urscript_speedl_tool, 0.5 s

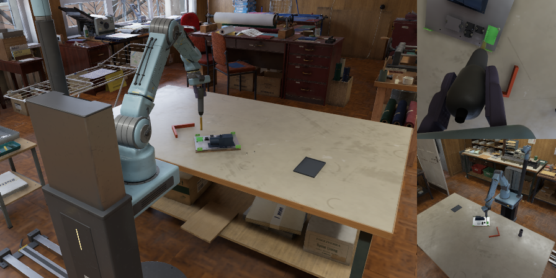R -63 529 1561, 14 97 -21, -80 -1 -60, 34. Base. Camera 1543, -1 44 90, 100 2 0

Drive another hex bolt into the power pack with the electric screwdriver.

speedl(in_tool([0.026, 0.052, 0.043, 0.15, 0.00, -0.54]), a=5)
rq_move(185)
set_base([0.000, 0.000, 0.000])
